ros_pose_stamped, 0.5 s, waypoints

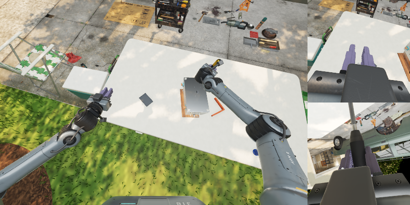R 721 -396 1100, 63 -60 -50, 72 68 9, 30. L 506 247 1187, 89 -16 -42, -18 -98 0, 18. Base. Head 0 69. Camera 216 0 1759, 36 0 -93, 0 -100 0
right_pose: {position: {x: 0.7211, y: -0.3964, z: 1.1004}, orientation: {x: 0.363, y: 0.786, z: -0.160, w: 0.475}}
right_gripper: {position: 0.0305}
left_pose: {position: {x: 0.5065, y: 0.2467, z: 1.1872}, orientation: {x: 0.839, y: -0.078, z: 0.536, w: 0.048}}
left_gripper: {position: 0.0181}
base: {forward: 0.0000, left: 0.0000, turn_left: 0.000}
head: {pan: 0.001, tilt: 1.200}

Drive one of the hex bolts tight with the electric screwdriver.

right_pose: {position: {x: 0.7204, y: -0.3963, z: 1.0986}, orientation: {x: 0.361, y: 0.788, z: -0.164, w: 0.471}}
right_gripper: {position: 0.0004}
left_pose: {position: {x: 0.5061, y: 0.2472, z: 1.1869}, orientation: {x: 0.840, y: -0.078, z: 0.535, w: 0.048}}
head: {pan: 0.000, tilt: 1.200}
